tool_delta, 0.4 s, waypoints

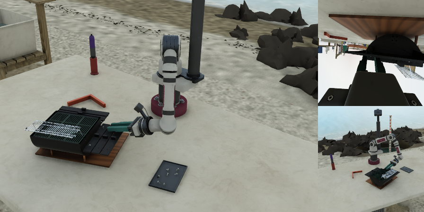R -169 750 1178, -87 30 39, -41 2 -91, 18. Camera 839, 1 49 87, 100 -1 0

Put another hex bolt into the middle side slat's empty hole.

R496500499500500500500
